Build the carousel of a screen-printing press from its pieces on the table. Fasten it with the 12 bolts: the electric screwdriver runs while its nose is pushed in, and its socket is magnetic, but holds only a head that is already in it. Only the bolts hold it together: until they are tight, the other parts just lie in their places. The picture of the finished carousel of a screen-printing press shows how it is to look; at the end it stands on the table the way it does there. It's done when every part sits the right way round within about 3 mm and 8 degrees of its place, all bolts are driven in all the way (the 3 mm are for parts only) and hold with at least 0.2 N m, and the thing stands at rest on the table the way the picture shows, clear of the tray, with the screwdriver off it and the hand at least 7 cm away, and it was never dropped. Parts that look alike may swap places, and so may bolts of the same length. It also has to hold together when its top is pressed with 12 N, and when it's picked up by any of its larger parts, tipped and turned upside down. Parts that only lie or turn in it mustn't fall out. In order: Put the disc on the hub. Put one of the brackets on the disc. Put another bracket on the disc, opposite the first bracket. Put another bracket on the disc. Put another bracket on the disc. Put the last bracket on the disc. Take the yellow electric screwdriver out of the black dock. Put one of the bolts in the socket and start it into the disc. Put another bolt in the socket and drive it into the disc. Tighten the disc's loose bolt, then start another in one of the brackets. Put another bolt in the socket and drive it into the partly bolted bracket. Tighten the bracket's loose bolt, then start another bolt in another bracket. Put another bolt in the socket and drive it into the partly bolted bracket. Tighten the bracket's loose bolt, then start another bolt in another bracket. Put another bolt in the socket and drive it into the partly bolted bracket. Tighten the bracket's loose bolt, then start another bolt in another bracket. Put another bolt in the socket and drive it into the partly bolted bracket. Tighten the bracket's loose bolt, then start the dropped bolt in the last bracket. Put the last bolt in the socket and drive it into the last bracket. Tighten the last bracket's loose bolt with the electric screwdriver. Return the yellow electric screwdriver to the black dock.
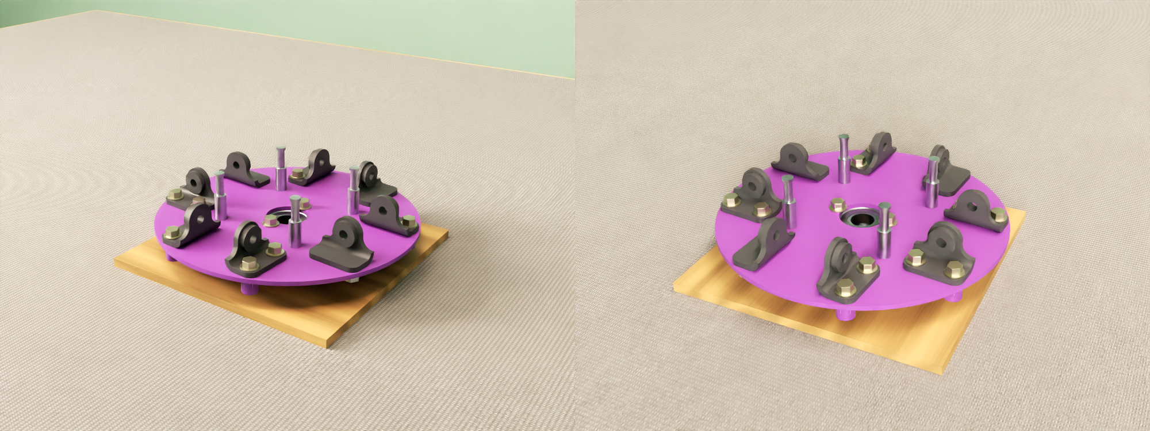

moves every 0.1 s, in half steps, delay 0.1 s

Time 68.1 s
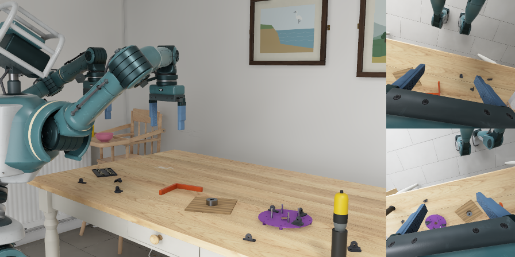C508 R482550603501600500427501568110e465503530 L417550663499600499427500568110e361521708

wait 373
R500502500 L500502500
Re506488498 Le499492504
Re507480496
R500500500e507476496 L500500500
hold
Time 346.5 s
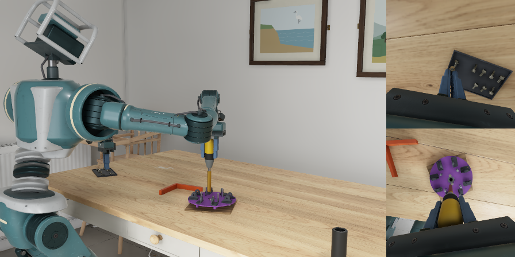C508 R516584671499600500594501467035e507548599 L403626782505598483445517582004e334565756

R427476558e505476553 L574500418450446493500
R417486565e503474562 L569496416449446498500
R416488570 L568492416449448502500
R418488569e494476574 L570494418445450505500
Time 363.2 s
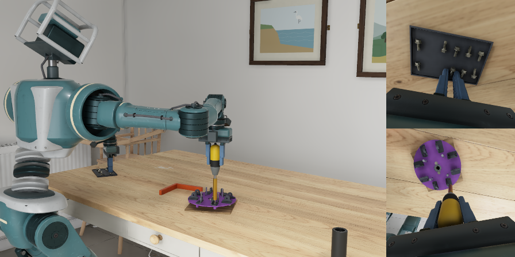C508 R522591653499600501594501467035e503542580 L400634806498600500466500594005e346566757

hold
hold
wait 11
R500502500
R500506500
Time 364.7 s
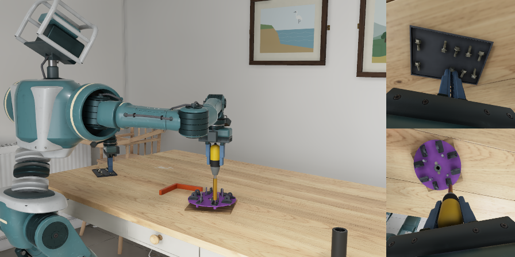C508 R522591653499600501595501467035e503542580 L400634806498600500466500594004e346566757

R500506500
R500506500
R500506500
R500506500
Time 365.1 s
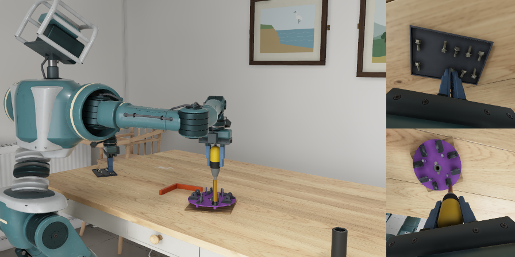C508 R522593653499600501594501467035e503542580 L400634806498600500466500594004e346566757

hold
hold
hold
hold
Re500510500
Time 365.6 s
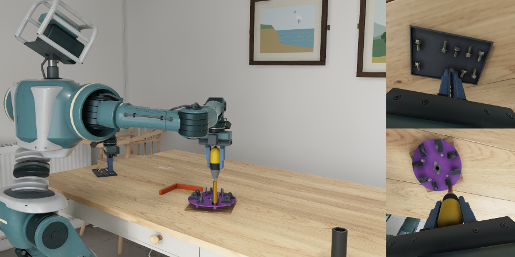C508 R522593653499600501594501467035e503543580 L400634806498600500466500594004e346566757

Le496496501
R498500501
R499504502
R499512502
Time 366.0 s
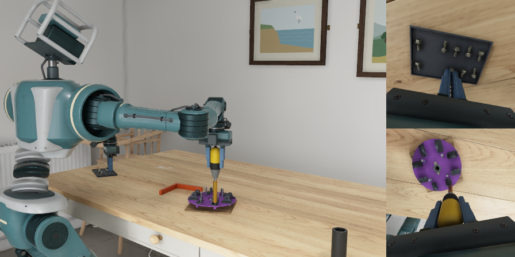C508 R522594653499600500594501467035e503543580 L400634806499600500466500594004e346566757

R498512501
R500514500
R500510500 L500500500
hold
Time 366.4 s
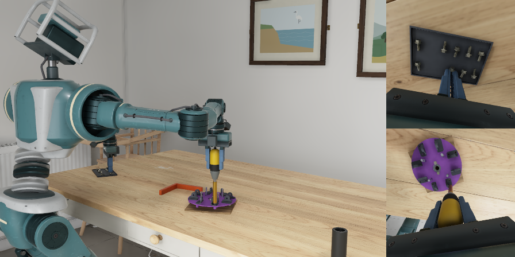C508 R522595653499600500594501467035e503544580 L400634806499600500466500594004e345566757

hold
hold
hold
hold
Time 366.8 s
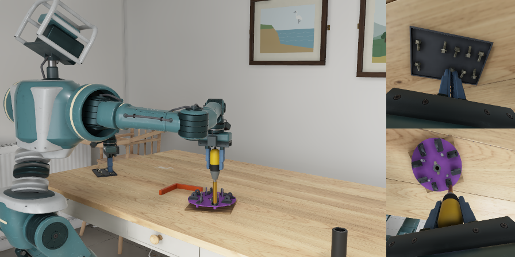C508 R522595653499600500594501467035e503544580 L400634806499600500466500594004e345566757

hold
hold
hold
hold
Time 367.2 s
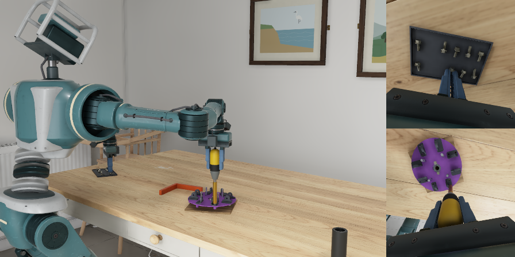C508 R522595653499600500595501467035e503544580 L400634806499600500466500594004e345566757

hold
hold
hold
hold
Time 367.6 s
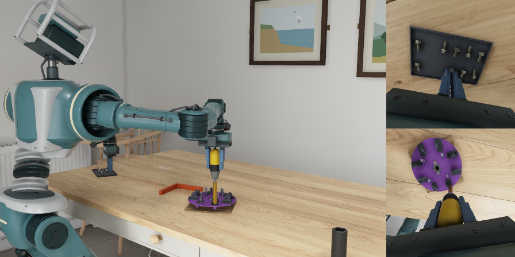C508 R522595653499600500595501467035e503544580 L400634806499600500466500594004e345566757

R500504500 L500498500
R498496501 L500486500
R498484501 L504472499
R498470501 L508464491495494497500
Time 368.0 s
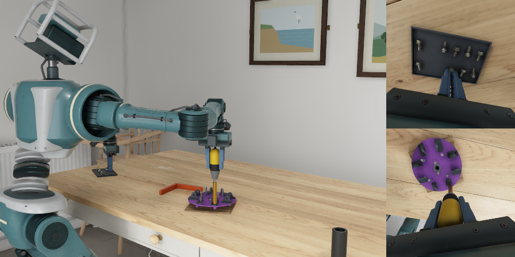C508 R522593653499600500595501467035e503544580 L400630805499600499466500594004e345565757

R498452501 L514466477489486497500
R493440506 L529482450477472494500
R484436517 L549494426466460491500
R462456536 L560500412460452493500
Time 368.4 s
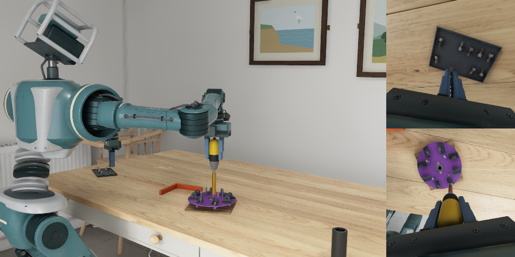C508 R519581655499600501594501467035e504541582 L408626794506598481445519582004e346565757

R444482551 L564500411459450493500
R435492564 L564498411455450496500
R433494571 L560496412454452499500e520520490
R434494575 L556496411453454503500
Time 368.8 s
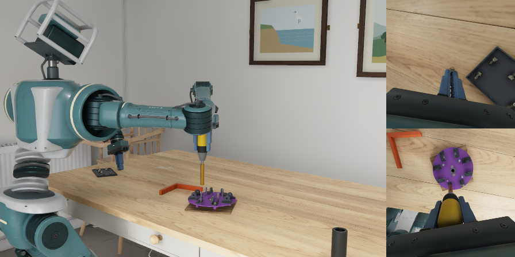C508 R506579669499600500594501467035e506541593 L422625775519588455422541547004e350570755

R432496576 L556496405452456506500
R431494572 L558496406448458509500
R429492572 L561494410447460511500
R429492572e495484583 L559492415448464513500
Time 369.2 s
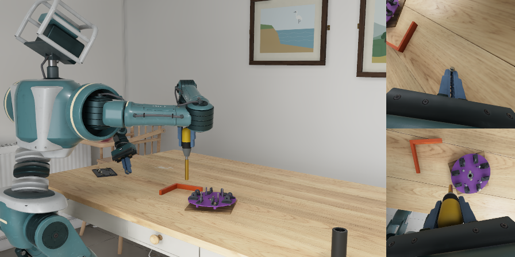C508 R491579685499600500595501467035e507541611 L435624755530568433410544505004e354577751

R432494574e490476582 L557492415446466515500
R432492574 L556492413445468520500
R432492574 L557492415443472520500e528538473
R429492579e470490590 L561490414444476522500
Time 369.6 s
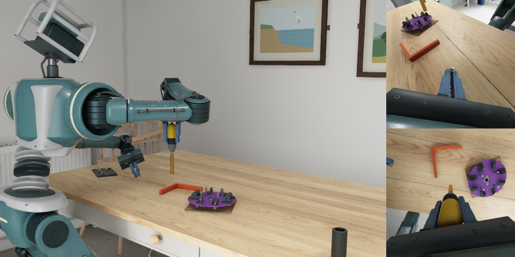C508 R476578701499600500594501467035e504538630 L447623737539542418408525469004e361584745

R429492579 L558490419446480522500
R430490576 L550484434453484518500
R431492572 L539486447463488515500
R438490568 L521478473479492508500
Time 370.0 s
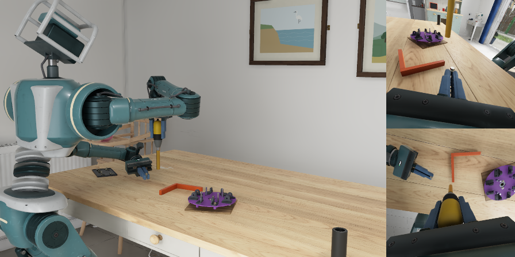C508 R463576715499600500594501467035e495535648 L456620725543522413410503456004e368590738

R449494556 L506476492
R466506535 L500484500500500500500
R485516515 L500494500
R499514504
